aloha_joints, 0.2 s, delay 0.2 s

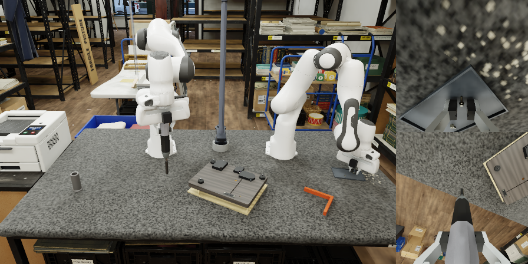R joints -20 -8 30 117 5 68 -17, 579 -250 399, 3 2 -100, -42 91 0, 32. L joints -45 21 -8 154 24 6 -125, 261 694 19, 0 0 -100, 76 65 0, 13. Camera 1585 -92 879, -90 -3 -44, -3 100 0
[-0.794, 0.359, -0.133, 2.692, 0.414, 0.108, -2.189, 0.16, -0.350, -0.136, 0.530, 2.038, 0.084, 1.185, -0.291, 0.40]

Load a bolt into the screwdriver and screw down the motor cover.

[-0.822, 0.366, -0.134, 2.680, 0.408, 0.113, -2.211, 0.16, -0.350, -0.137, 0.530, 2.035, 0.084, 1.189, -0.290, 0.28]
